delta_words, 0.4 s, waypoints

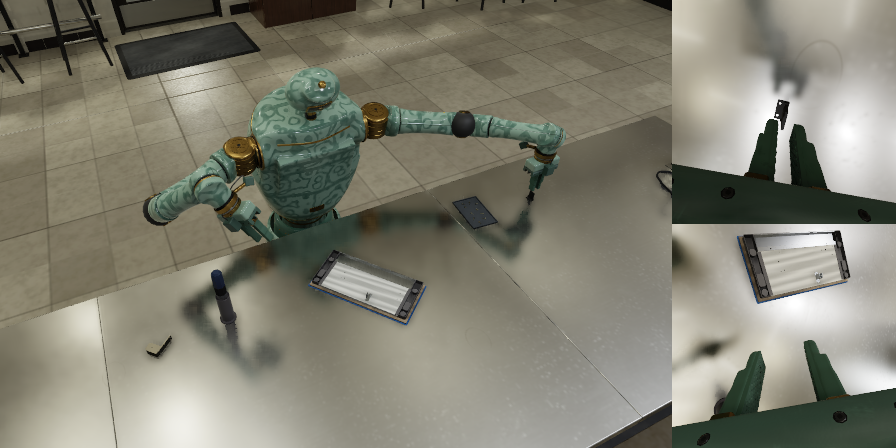R -219 938 956, 55 84 -2, 74 -50 -46, 40. L 684 1130 1389, 0 100 -1, 91 0 42, 14. Base. Camera 1192, -2 68 73, 100 2 0

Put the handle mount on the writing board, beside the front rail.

R right 0 L left 1 down 30 away 1 cw 1 B500500500
